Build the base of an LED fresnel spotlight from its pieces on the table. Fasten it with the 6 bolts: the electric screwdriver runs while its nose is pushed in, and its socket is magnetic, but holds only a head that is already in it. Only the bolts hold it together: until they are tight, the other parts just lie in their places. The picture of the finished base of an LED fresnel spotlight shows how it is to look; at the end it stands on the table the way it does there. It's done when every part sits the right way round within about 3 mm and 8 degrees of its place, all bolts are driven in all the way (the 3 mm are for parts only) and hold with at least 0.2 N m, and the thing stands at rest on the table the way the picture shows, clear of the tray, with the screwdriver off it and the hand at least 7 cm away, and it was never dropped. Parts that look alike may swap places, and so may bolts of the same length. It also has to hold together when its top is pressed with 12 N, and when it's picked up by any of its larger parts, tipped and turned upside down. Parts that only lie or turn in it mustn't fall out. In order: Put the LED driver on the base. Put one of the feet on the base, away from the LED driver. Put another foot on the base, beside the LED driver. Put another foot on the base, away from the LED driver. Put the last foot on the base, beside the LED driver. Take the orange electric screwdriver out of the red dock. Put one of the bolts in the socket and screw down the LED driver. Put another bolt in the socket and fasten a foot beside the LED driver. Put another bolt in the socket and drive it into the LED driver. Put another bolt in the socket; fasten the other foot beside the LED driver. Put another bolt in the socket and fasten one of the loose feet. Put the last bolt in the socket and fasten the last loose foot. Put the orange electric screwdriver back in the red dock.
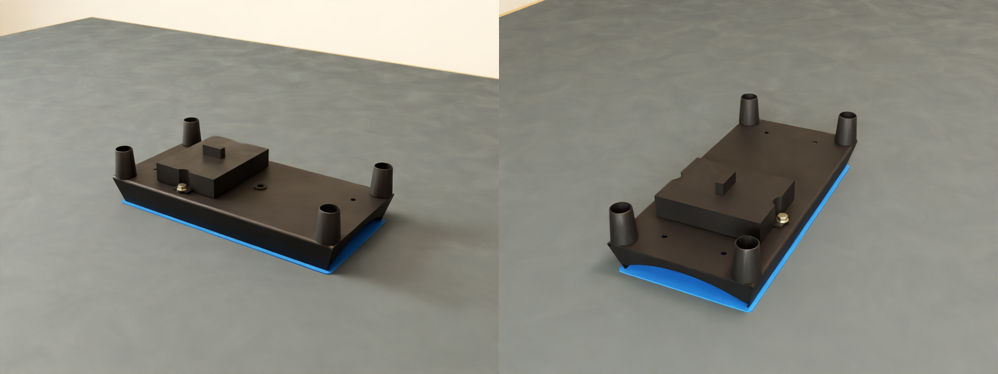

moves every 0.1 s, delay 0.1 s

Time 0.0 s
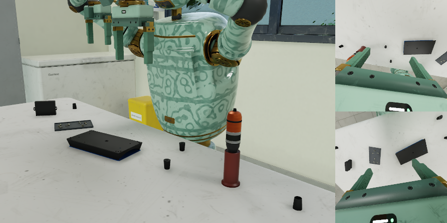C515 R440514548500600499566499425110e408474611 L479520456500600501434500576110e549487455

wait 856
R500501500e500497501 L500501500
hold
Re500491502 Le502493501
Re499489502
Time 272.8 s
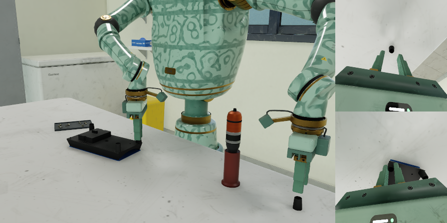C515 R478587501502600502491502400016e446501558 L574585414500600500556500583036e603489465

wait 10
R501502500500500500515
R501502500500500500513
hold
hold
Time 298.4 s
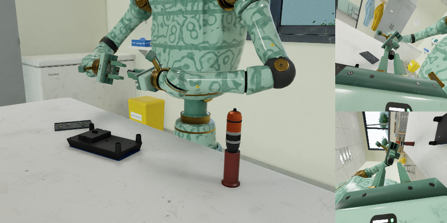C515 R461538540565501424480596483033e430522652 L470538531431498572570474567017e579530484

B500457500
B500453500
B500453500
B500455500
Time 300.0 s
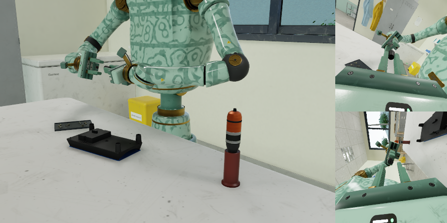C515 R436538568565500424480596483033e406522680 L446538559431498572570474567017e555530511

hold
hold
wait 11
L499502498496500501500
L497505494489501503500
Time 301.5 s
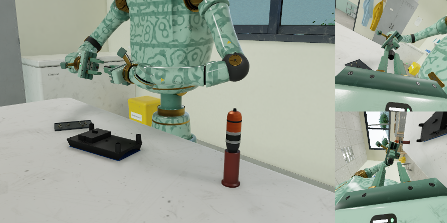C515 R436538568565500424480596483033e406521680 L446538559431499572570475567017e555530511

L493510489479503505500
L489515484469505507500
L487518479463507508500
L486519476460509509500
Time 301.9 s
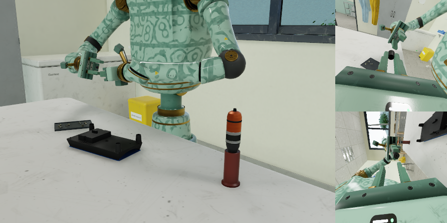C515 R436538568565500424480596483033e406522680 L442543554434518573575505566017e551527507

L486520475459513509500
L486519474460516508500
L487518474462518507500
L488518474463521506500
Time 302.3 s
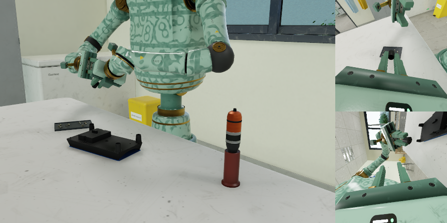C515 R436538568565500424480596483033e406522680 L436552542444550566581547534017e540522499

L488517474464524505500
L488517473465526504500
L487517472467529502500
L487517473469531500500
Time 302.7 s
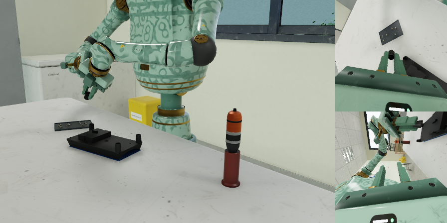C515 R436538568565500424480596483033e406522680 L431560531460577550578557475017e526516496

L488517473471532499500
L489519474473533497500
L491521475476535495500
L492522477478536493500
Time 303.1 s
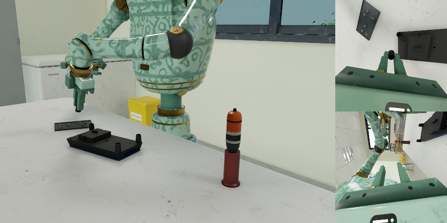C515 R436538568565500424480596483033e406522680 L425567519482594529553534422017e509511497

L494523481481533492500
L496522487485527492500
L498519492490519494500
L499514497494511497500
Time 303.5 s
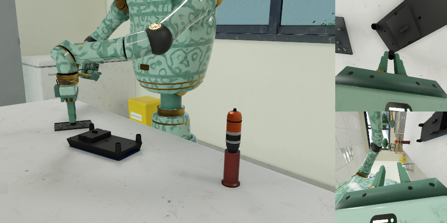C515 R436538568565500424480596483033e406522680 L422577511502600508514508401017e494508505

L500508500
hold
hold
hold
hold
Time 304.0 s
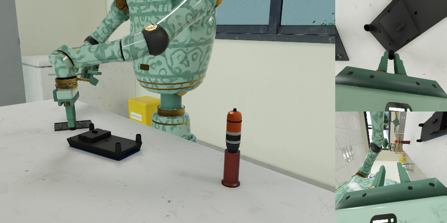C515 R436538568565500424480596483033e406521680 L422580510504600504508504400017e491509508

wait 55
L500500500
L498502500
L496504499
L495506499500500499500
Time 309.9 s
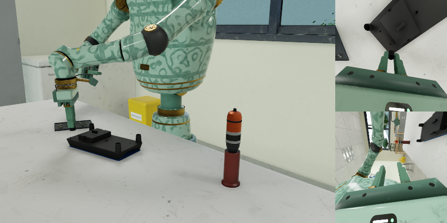C515 R436538568565500424480596483033e406521680 L422580510504600505509504400017e491509508

L495508499
L496509499
L499508499499500500500
L500506500
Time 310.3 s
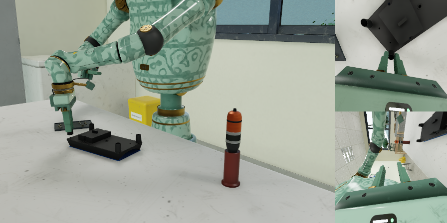C515 R436538568565500424480596483033e406521680 L420584510505600505509504400017e487510512

L500505500
L500503500
L500502500
L500501500
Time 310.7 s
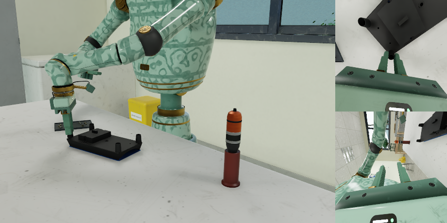C515 R436538568565500424480596483033e406521680 L420586510505600504509504400017e486510513

hold
L500500500
L500501500
L501501500
L501501500
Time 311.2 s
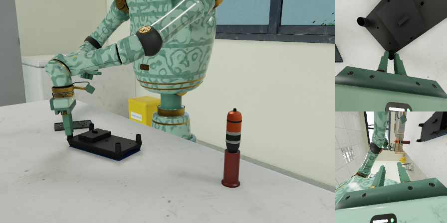C515 R436538568565500424480596483033e406521680 L419587510505600504509504400017e486510514

hold
L500501500
hold
hold
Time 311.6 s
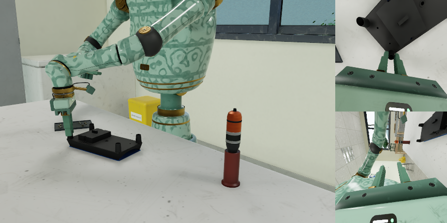C515 R436538568565500424480596483033e406521680 L420587510505600504509504400017e486511514

L501500500
hold
hold
hold
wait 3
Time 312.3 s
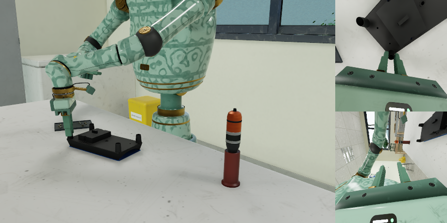C515 R436538568565500424480596483033e406521680 L420587510505600504509504400017e486511514

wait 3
L500500500500500500515
L500500500500500500513
hold
hold
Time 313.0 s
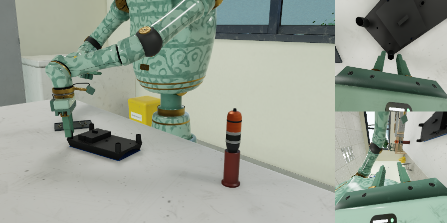C515 R436538568565500424480596483033e406522680 L420587510505600504509504400030e486511514

hold
hold
hold
hold
hold
hold
hold
hold
L501500500
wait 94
R500500500500500500492
R499504500501500504500 L500498500
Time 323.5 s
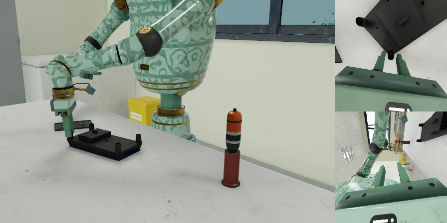C515 R436538568565500424480596483033e406521680 L420587510505600504509504400030e486511514

R496510499503499510492 L500495500500500500528
R493520499506498520500 L500490500
R489530499508496530493 L500485500
R486536500510493537500 L500480500
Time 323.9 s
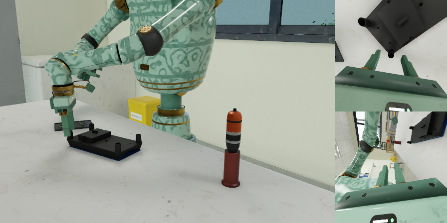C515 R434544567565519426460591488011e402518679 L420584510505600504508504400058e487510513

R483539501512491539500 L502477500
R480540500513489539500 L502479500
R479539500515486538500 L501484500e501491492
R478538501516484537500 L500490501
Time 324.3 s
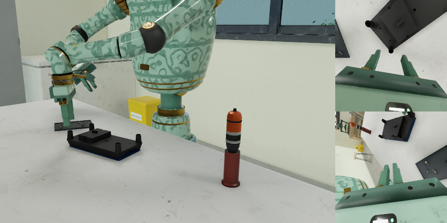C515 R427561567552563442419558492011e392509670 L420576510504600504509504400058e489508509

R478538503518482536503
R480537503519480533500
R481537502521478531496
R485534503520480526500
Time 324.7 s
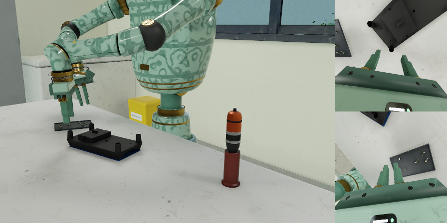C515 R418577568523594474404517477014e386504652 L420574510505600504509504400058e489506507

R490529503517484521500
R495522503512489514500
R499514502507494507500
R501507502
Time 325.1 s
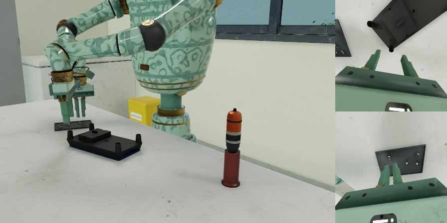C515 R414588569500600498409499459010e388503632 L420574510505600504509504400058e488506507

R501503501
hold
hold
hold
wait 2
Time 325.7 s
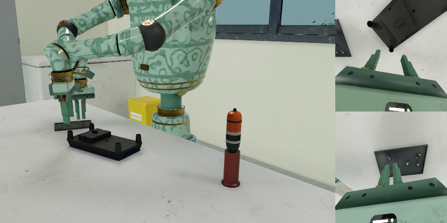C515 R414590569500600499409499458010e389504630 L420574510505600504509504400058e489506507

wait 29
L504500499502497500500
L512501496505492499500
L521502492509486498500e520511491
L530502487512480498500e530516489
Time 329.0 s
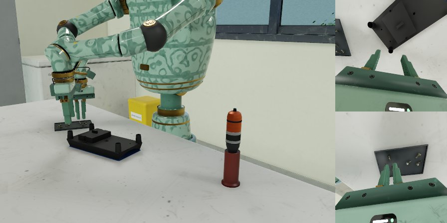C515 R414590569500600499409499458010e389504630 L422574509505600508514507401058e491506506

L539501481513475497500e540518486
L548497473514471496500e548516483
L556493465513468496500e556515484
L563487457511466495500e562510486
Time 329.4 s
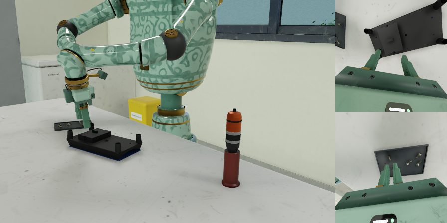C515 R414590569500600499409499458010e389504630 L438575501503596527547523415058e507513500

L572481451509465495500e567505488
L576474450506467495500e567498491
L580467449502468494500e567491494
L579461452499471493500e561484496
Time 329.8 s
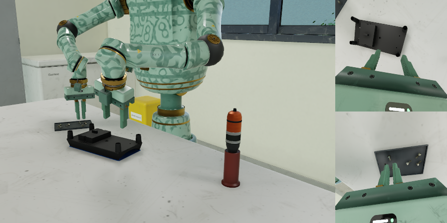C515 R414590569500600499409499458010e389504630 L467567481491592538583527452058e535516494

L573457458497475494500e554479498
L565454465494479494500e548476499
L555456473493483494500e539476500
L543462480494487494500e529478500
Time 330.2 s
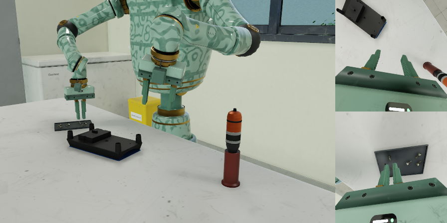C515 R414590569500600499409499458010e389504630 L498549463486595528597519485058e559508493

L531469486495491495500
L519479492496494497500e513486500
L509489497
L503497500
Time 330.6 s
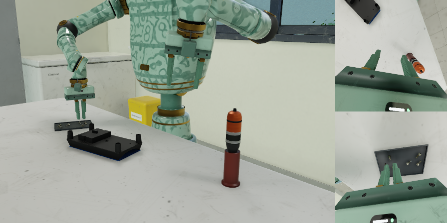C515 R414590569500600499409499458010e389504630 L511535456488598518599512499058e569499493

hold
hold
hold
hold
hold
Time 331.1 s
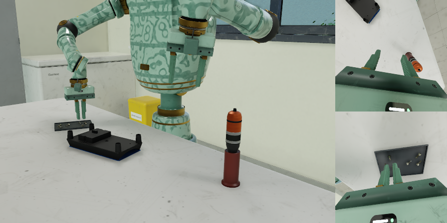C515 R414590569500600499409499458010e389504630 L512535456488598518599512499058e570499493

hold
L503501499499499499500
L510504495498497499500
L521509488497495498500
L534514483495493496500
L544516480493491495500
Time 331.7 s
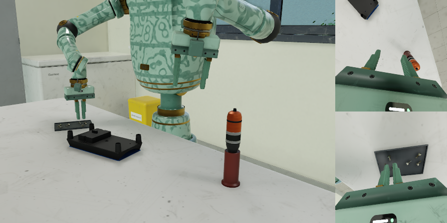C515 R414590569500600499409499458010e389504630 L517537453489598515599510503058e572500495

L549514481492491494500
L547510483493492493500
L540507487494494493500
L525504492496496495500
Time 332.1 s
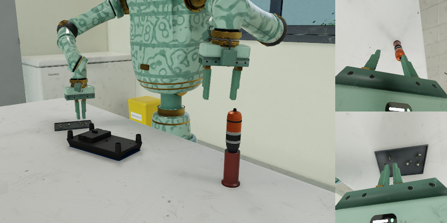C515 R414590569500600499409499458010e389504630 L536543445496600504599504515058e579502500

L511501497
hold
hold
hold
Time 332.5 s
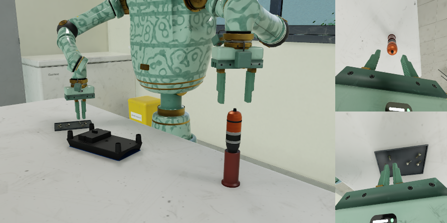C515 R414590569500600499409499458010e389504630 L542544443500600500598500518058e580503502

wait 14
L501503501
L502508501
L502515501
L501523500
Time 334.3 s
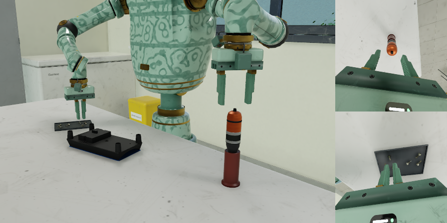C515 R414590569500600499409499458010e389504630 L542545443500600500598500518058e580504503

L501527500
L501528501
L501527501
L500527501
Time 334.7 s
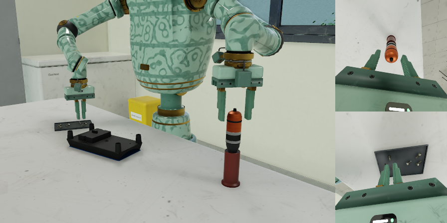C515 R414590569500600499409499458010e389504630 L543556443500600501598500518058e578511505

L499523501
L500516500
L500509500
L501504501
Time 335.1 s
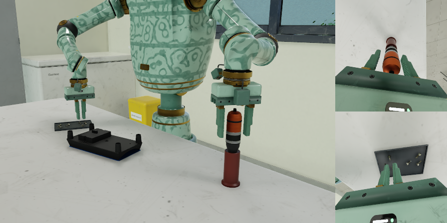C515 R414590569500600499409499458010e389504630 L543566443500600501598500518058e575516507

L500502501
hold
hold
hold
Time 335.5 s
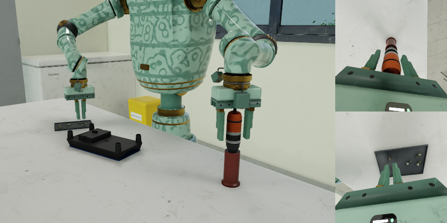C515 R414590569500600499409499458010e389504630 L543567443500600500598500518058e575516508

L501499500500500500460
L501499500500500500460
L500499500500500500460
L500499501500500500490
L500499501500500500490
L500499501500500500490
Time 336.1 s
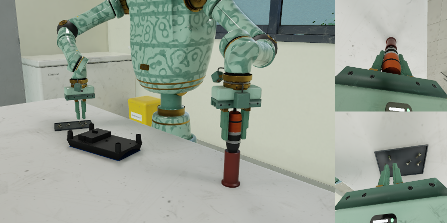C515 R414590569500600499409499458010e389504630 L543567443500600500598500518037e575516508

hold
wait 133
R501500499 L500496500
R502502498500501500500 L500491500
R503504497500502500500 L500482501
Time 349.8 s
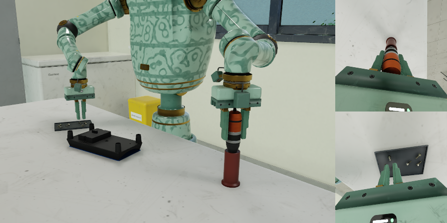C515 R414590568500600499409499458010e389504630 L543566443500600500598500518037e575516508

R504507495500502500500 L500473502
R503509496500502500500 L501467501
R501510499 L501466500e508483493
R500509500 L500466500
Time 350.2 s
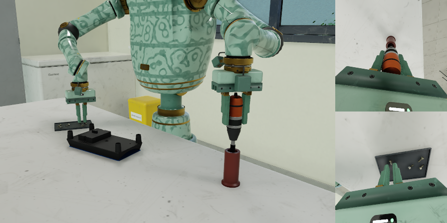C515 R416593567500600499408499461010e391506627 L543556443500600500598500518037e578511506

R500508500 L500466500
R500505500 L500470500
R500503501 L500477500
L500486500
